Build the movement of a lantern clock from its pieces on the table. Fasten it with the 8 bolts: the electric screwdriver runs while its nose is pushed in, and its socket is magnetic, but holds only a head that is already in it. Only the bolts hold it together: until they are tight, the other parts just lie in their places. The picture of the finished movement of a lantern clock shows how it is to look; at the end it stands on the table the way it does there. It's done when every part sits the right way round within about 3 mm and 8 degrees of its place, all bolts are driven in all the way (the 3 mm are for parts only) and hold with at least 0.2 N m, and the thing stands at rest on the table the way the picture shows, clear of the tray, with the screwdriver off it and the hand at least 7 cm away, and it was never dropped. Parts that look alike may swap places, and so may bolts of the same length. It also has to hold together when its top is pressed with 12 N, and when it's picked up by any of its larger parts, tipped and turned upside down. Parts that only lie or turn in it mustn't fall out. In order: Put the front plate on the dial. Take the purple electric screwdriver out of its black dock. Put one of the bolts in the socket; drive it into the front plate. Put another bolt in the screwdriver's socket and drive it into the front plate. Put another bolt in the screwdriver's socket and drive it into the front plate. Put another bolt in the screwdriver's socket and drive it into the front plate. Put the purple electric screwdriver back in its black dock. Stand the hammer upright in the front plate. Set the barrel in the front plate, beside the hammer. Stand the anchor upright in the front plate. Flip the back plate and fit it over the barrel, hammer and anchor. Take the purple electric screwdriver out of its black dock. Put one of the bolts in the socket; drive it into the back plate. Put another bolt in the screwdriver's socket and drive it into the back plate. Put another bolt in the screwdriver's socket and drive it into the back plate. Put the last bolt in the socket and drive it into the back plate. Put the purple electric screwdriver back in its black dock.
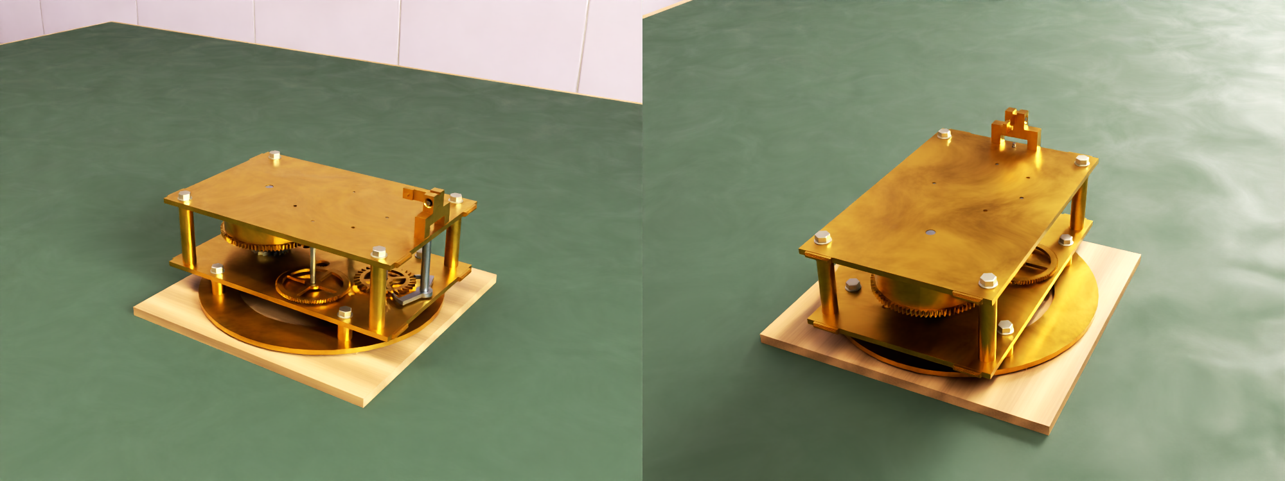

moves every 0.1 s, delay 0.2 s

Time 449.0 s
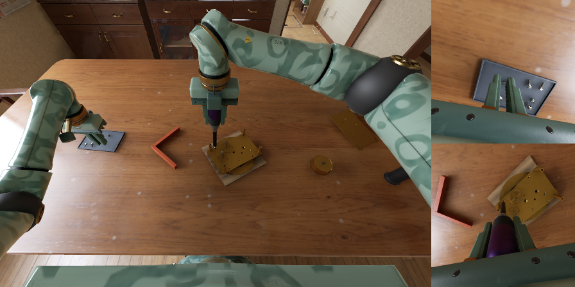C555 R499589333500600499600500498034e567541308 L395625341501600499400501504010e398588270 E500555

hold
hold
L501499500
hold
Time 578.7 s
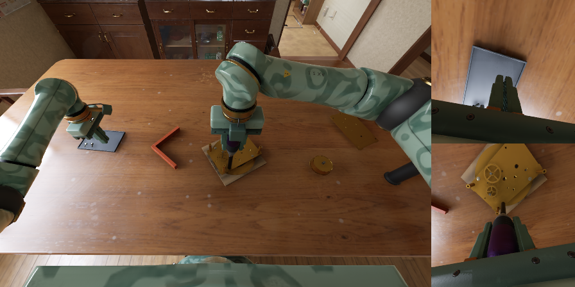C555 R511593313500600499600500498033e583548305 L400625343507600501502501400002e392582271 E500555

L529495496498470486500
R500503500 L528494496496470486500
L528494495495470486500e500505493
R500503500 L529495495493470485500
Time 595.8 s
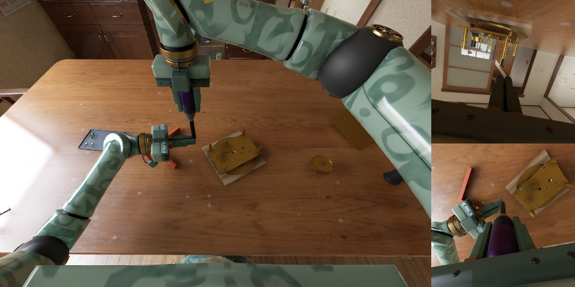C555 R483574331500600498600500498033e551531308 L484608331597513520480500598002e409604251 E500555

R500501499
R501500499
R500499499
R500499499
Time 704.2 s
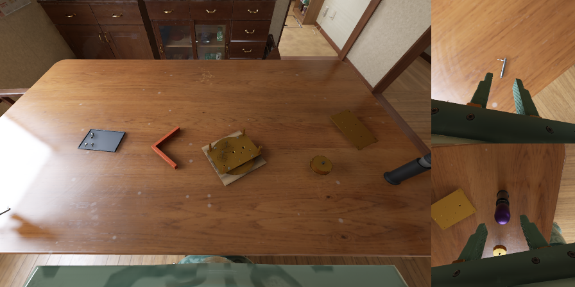C555 R649574307499600500516500401056e639533237 L336618278523596518561500421036e376579220 E500555

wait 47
L500500500501500499497
L500501500502500498509
L501504500504500495497
L501507500507500491500
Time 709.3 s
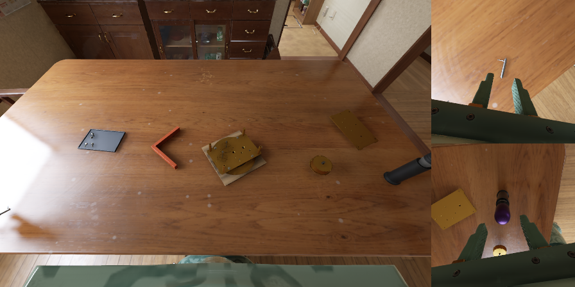C555 R649574307499600500516500401056e639533237 L336618278524595518561500421033e376579220 E500555

L501509501510500488497
L500511501511500486500
L500512500511500486497
L500511500511500486500
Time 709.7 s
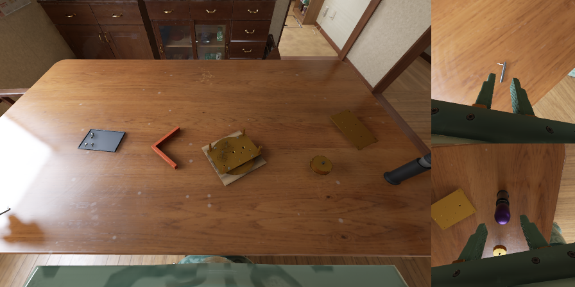C555 R649574307499600500516500401056e639533237 L336622279537588529561500421027e376580222 E500555

L500510500510500488497
L500508501508500491500
L501507501505499494497
L502506501
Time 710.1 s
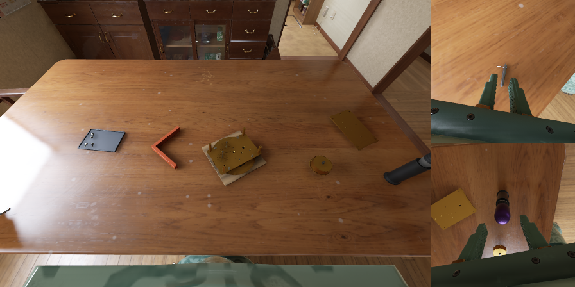C555 R649574307499600500516500401056e639533237 L336627279553574541561500420021e375578229 E500555

L502504500500500500497
L501503500
L501503500
hold
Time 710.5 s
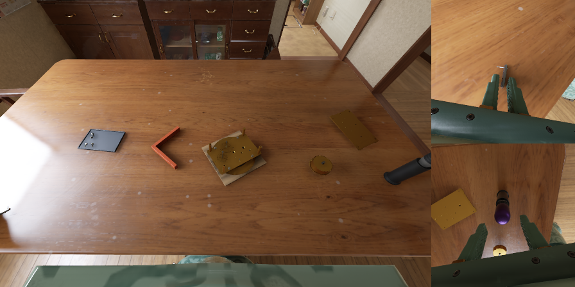C555 R649574307499600500516500401056e639533237 L337629279556571543561500421015e374577232 E500555

L500501500
L500501500
L500500500500500500497
L500500500500500500509
L500500500500500500497
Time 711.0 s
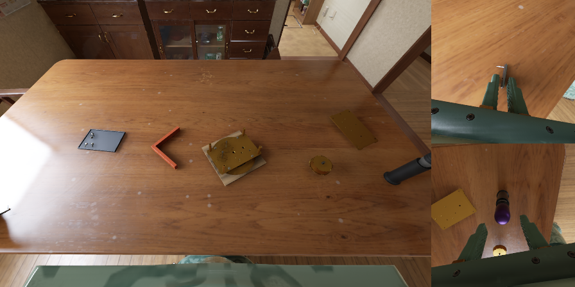C555 R649574308499600500516500401056e638533237 L337630279556571543561500421015e374578232 E500555

hold
L500500500500500500497
hold
hold
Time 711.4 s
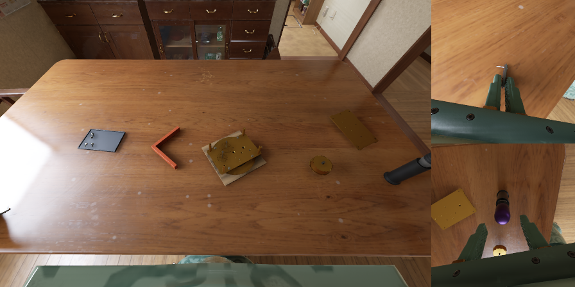C555 R649574308499600500516500401056e639533237 L337630279556571543561500421005e374578232 E500555

hold
hold
L501500500500500500509
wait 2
L500500500
hold
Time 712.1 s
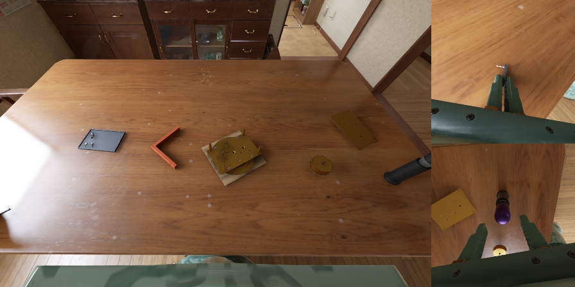C555 R649574308499600500516500401056e639533237 L337630279556571543561500421006e374578232 E500555

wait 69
R499500500 L500500500500500500506
R495500501
R489500502 L500499500500500500490
R480500503 L500498500
R471500503500499500500 L500497499
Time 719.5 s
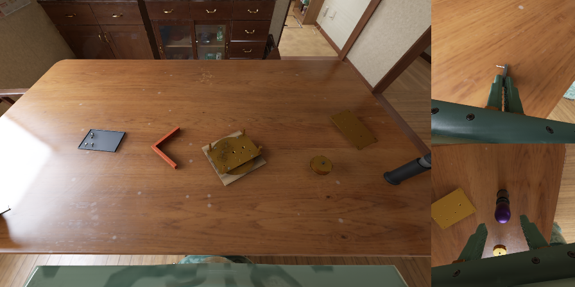C555 R648575308499600500516500401056e638533237 L337630279556571543561500421005e374578232 E500555

R465501505500498500500 L500491499
R463501507500498500500 L500484500
R461501508500498500500 L501475499
R460500507 L501468498
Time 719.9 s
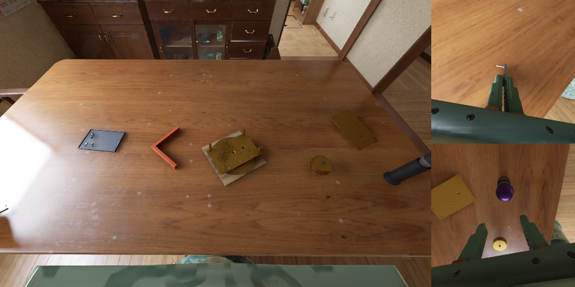C555 R633575310499600500518500402056e638534239 L337626279555571543561500421005e374578230 E500555

R458500506500499500500 L500466498
R458501506500498500500 L499467500e494489492
R457501507 L499475501
R457501508500498501500 L500484500
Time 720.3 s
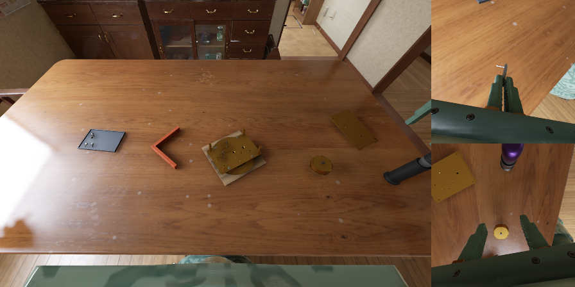C555 R616575313500600500520500402056e638536245 L337613279555571543561500421005e372574224 E500555

R458501507500498501500 L500492499
R458501506 L500497500
R461502506500498500500
R467501506
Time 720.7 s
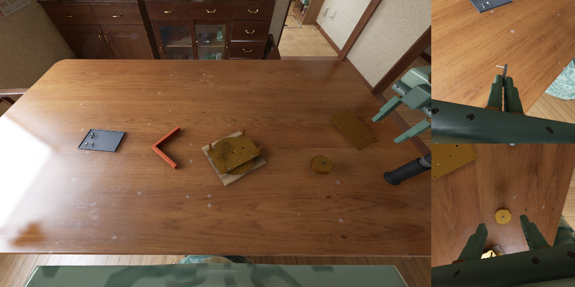C555 R600576316500600500522500403056e636538252 L337608279556571543561500421005e372573223 E500555

R475496504
R482491503500499501500
R489489502
R495489501
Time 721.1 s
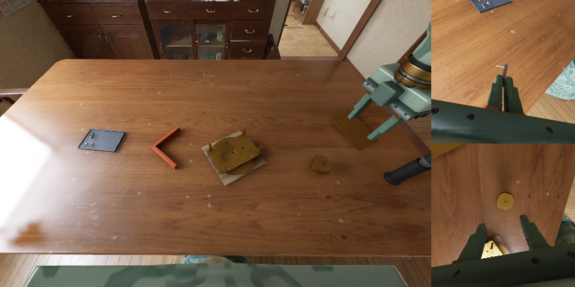C555 R587575318500600500524500403056e632540262 L337608279556571543561500421005e372572223 E500555

R499493500
hold
hold
hold
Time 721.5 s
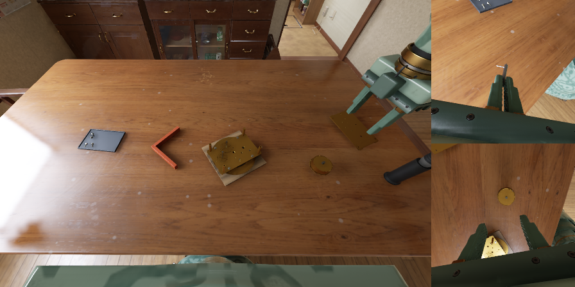C555 R585572319500600500525500403056e631539265 L337608279556571543561500421005e372572223 E500555

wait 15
B500497500
B500490500
B499480500
B499470500
R502500499 B499461500
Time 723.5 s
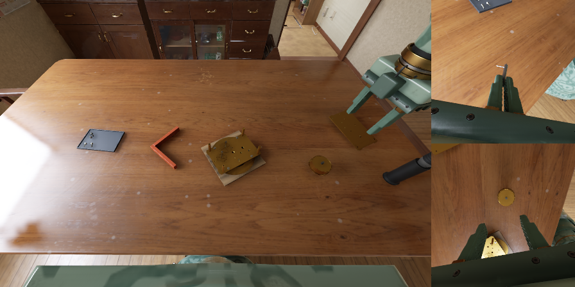C555 R585571319500600500525500403056e632539265 L337609279556571543561500421005e372572223 E500555

B498453501
B498447501
B498443500
B498441500
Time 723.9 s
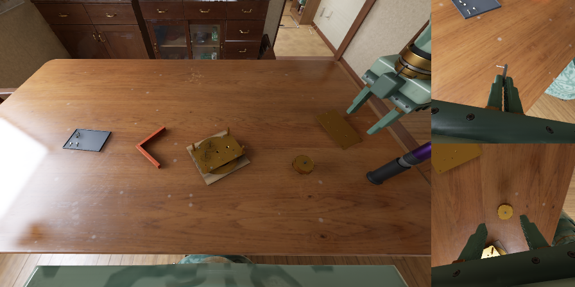C555 R585572319500600500525500403056e634539265 L337609279556571543561500421005e375572223 E500555

B498440500
B498442500
B498447501
B498453501
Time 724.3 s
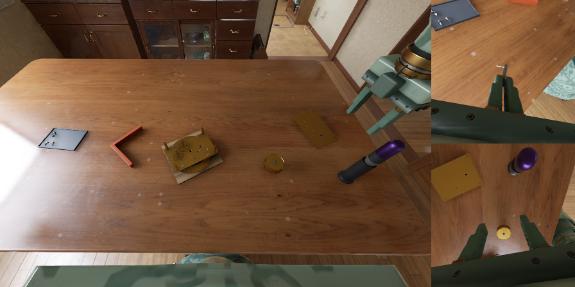C555 R585572319500600500525500403056e631539265 L337608279556571543561500421005e372572223 E500555

B498461500
B499470500
B500480500
hold
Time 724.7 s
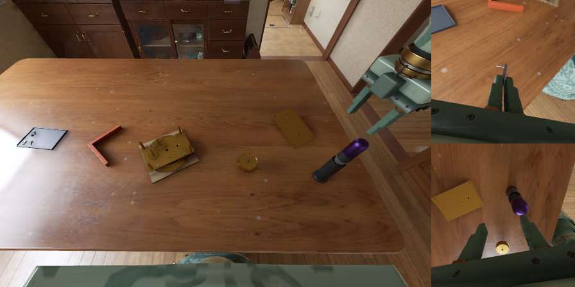C555 R585572319499600500525500403056e632539265 L337608279556571543561500421005e372573223 E500555

hold
hold
hold
hold
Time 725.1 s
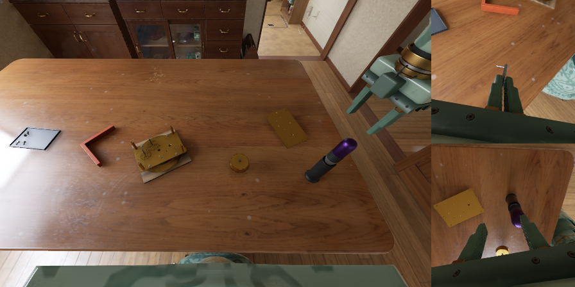C555 R585572319499600500525500403056e631539265 L337608279556571543561500421005e372573223 E500555

hold
hold
hold
hold
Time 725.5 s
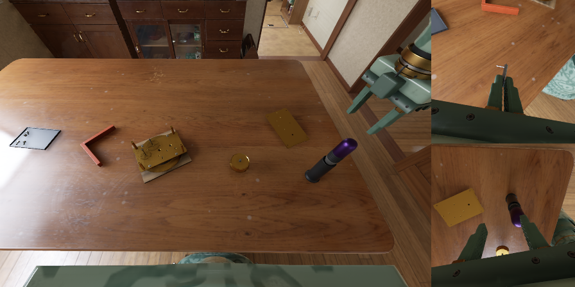C555 R585572319500600500525500403056e631539265 L337608279556571543561500421005e371572223 E500555

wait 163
L501500501
L503500505500501501500
L505499511500502502500
L509499517499504503500
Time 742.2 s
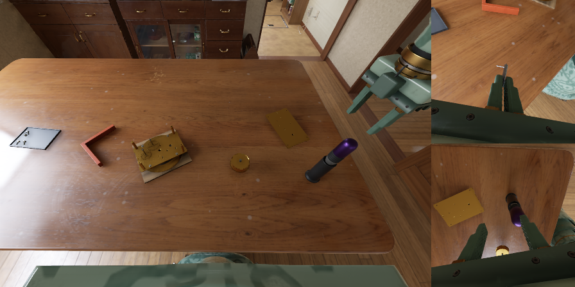C555 R585572319500600500525500403056e631539265 L338608280556571543561501420005e372573223 E500555

L513498524499505504500
L517497532499506505500e503507516
L522495538499507507500
L528493544499508509500
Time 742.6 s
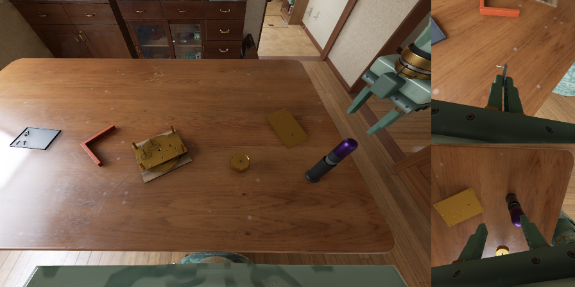C555 R585572319500600500525500403056e631539265 L343608290554575538555502416005e372574228 E500555

L533490547499509510500e504506524
L537487549499508511500
L540485548500508513500
L542483545501507514500e500494521
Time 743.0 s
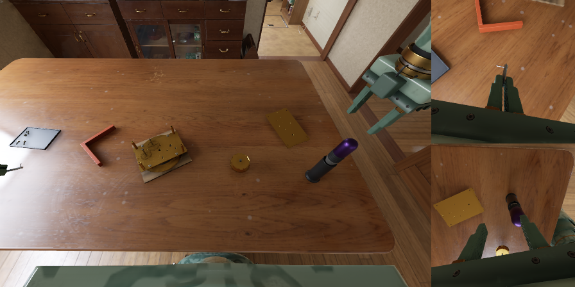C555 R585571318500600500525500403056e631539265 L356604309547583529543507410005e374576237 E500555

L542482539501506515500e496488517
L541483533501505515500e492482514
L540485526501504514500e490477512
L536487520501503513500e490474511
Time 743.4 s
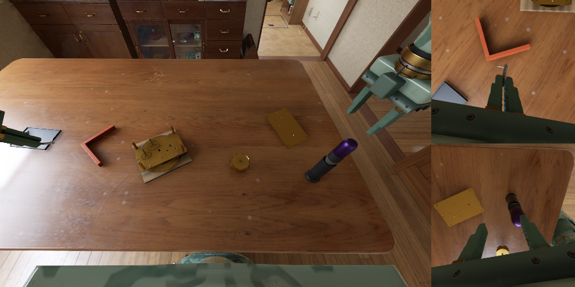C555 R585572319500600500525500403056e631539265 L372598325532591526533515407005e373574244 E500555

L532489514502503512500e490472510
L528491509502502511500e492473509
L525492505501502511500e494475509
L522494502501502511500e495477510
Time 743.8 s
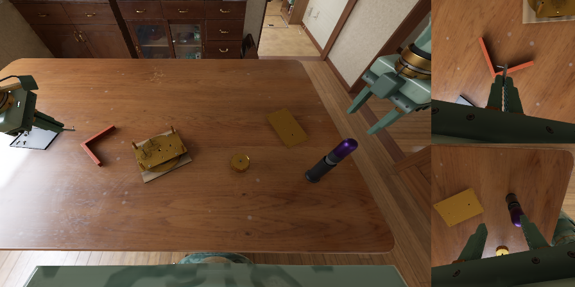C555 R585572319500600500525500403056e631539265 L387593333515595526525522406005e369563249 E500555

L521496500501502510500e497480510
L519496498501502510500e498482509
L518496495501502510500e499483509
L517499493501502510500e500485509
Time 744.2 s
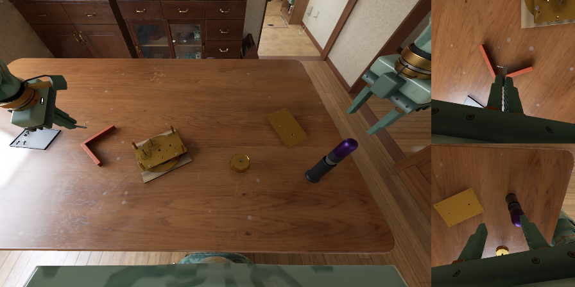C555 R585572319500600500525500403056e631539265 L396591334500596527518527405005e367554253 E500555

L515500491501502510500e500486508
L513501489501502509500e500487507
L512502488501502508500e500489506
L510502488501502508500e501490506
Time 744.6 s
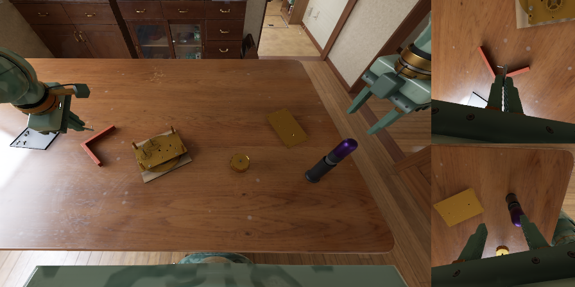C555 R585572319500600500525500403056e631538265 L403591331486595529511531406005e367547257 E500555

L509502487500501507500e501490505
L507503487500501506500
L506503488501501506500e501493503
L505503489500501505500
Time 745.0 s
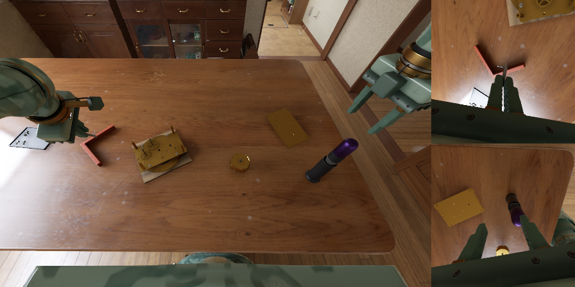C555 R585571319500600500525500403056e631539265 L407592326476592531506533406005e367543259 E500555

L504501491500501504500e500493503
L503502491500501503500
L502501494
L501501495500500501500e500497501
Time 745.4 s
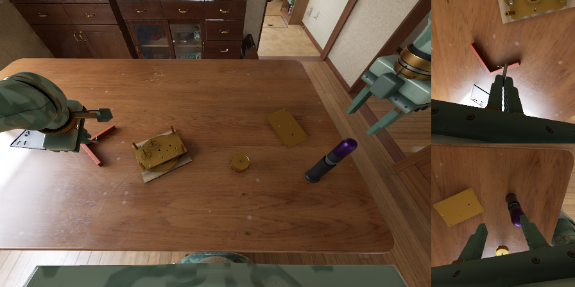C555 R585572319500600500525500403056e631539265 L409593321471590532502534406005e367540261 E500555

hold
hold
hold
hold
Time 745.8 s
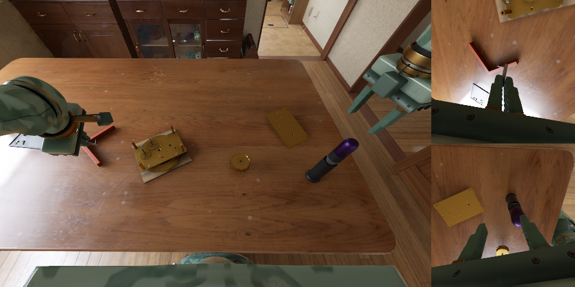C555 R585571318500600500525500403056e631538265 L410593320469590532501534406005e367539261 E500555

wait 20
L504500500500501501500
L508501501499501503500
L516504502498502506500
L524506503496503509500
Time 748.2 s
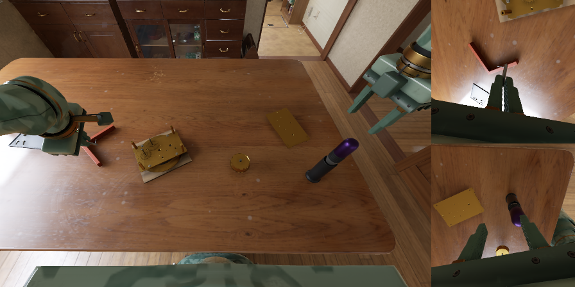C555 R585571318500600500525500403056e631538265 L410593320469590532501534406005e367539261 E500555

L531507504494503512500
L535508505494504513500
L538508506493504514500
L540508506492504514500
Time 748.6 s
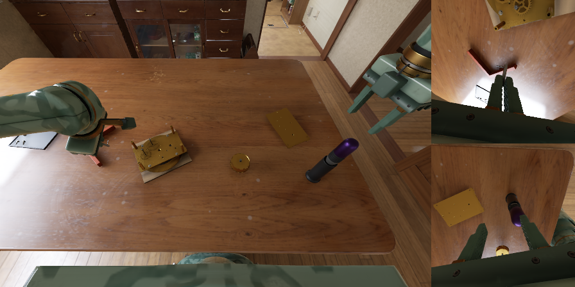C555 R585571318500600500525500403056e631538265 L420595321459587528494528404005e376540276 E500555

L541507506492504513500
L540506505492503512500
L537508505492503511500
L534512505493503511500
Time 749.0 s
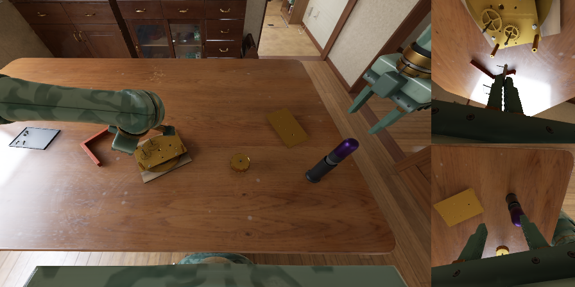C555 R585571318500600500525500403056e631538265 L438600324442579521482514402005e405535301 E500555

L525515504494503508500e544503513
L515518503496502505500
L506519501
L501521500
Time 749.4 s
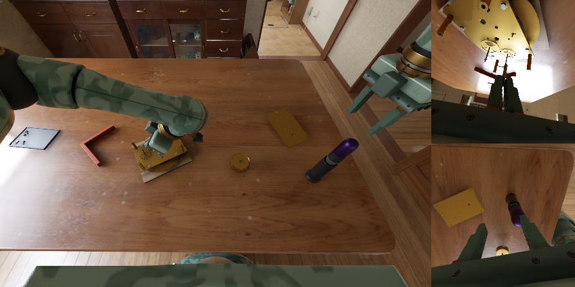C555 R585571318500600500525500403056e631538265 L450604326432571516478502402005e422535307 E500555

L500516500
L500511500
L500505500
hold
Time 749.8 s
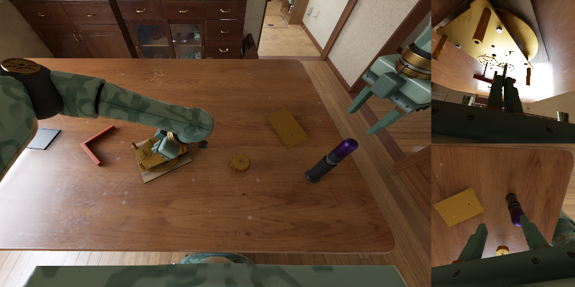C555 R585572318500600500525500403056e631539265 L452613326431571516478500403005e425542308 E500555

hold
hold
hold
hold
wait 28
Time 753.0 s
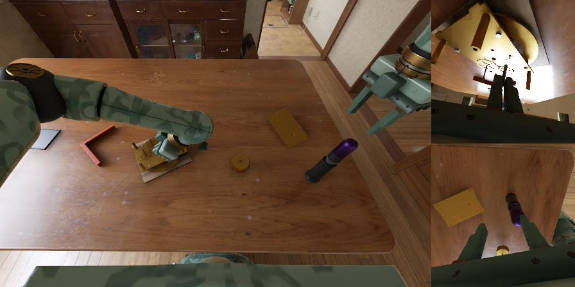C555 R585572319500600500525500403056e631539265 L452614327431571516478500403005e425543308 E500555

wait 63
L500500499
L500501499
L501503500
L501503500
L501503500
L500503500
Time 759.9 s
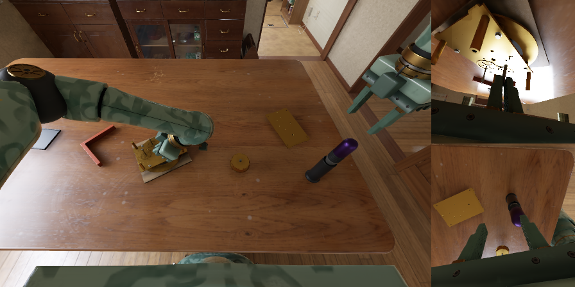C555 R585572319500600500525500403056e631539265 L452615327431571516478500403005e425544308 E500555

L500503499
L500502499
hold
L499501499
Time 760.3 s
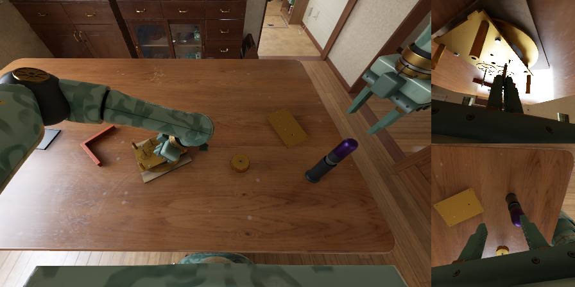C555 R585572319500600500525500403056e631539265 L452616327431571516477500403005e426545307 E500555

hold
L500500499
hold
hold
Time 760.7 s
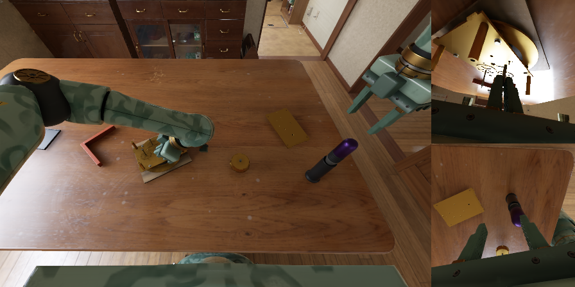C555 R585572319500600500525500403056e631539265 L452617327431571516477500403005e426545307 E500555

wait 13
L500500499
L500501499
hold
L500501500
hold
hold
hold
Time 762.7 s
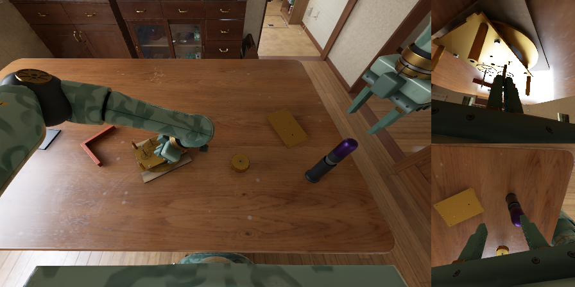C555 R585572319500600500525500403056e631539265 L452617327431571516478500403005e426546308 E500555

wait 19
L500501500500500500515
L500501500500500500513
hold
L500500499500500499500
L500499499
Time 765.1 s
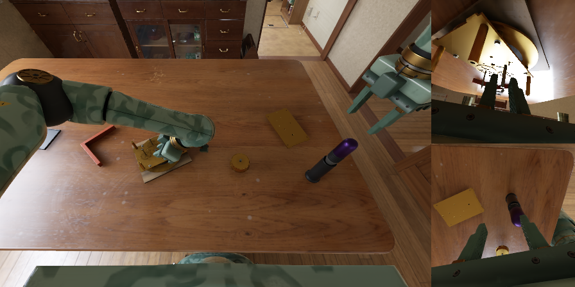C555 R585572318500600500525500403056e631539265 L452617327431570516478500403018e426546307 E500555

L501497499
L502495499
L504492498
L506489498
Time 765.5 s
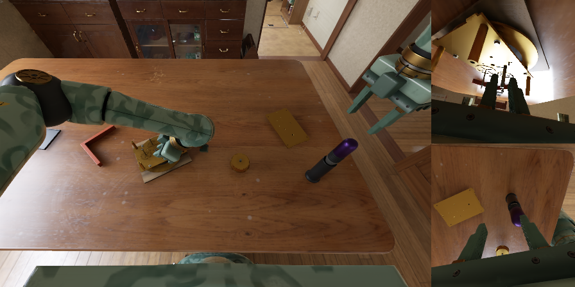C555 R585571319500600500525500403056e631539265 L452617327431571516478500403018e426545308 E500555

L507486498
L506483498500500500540e504487502
L505479498500500500540
L505475499500500500540
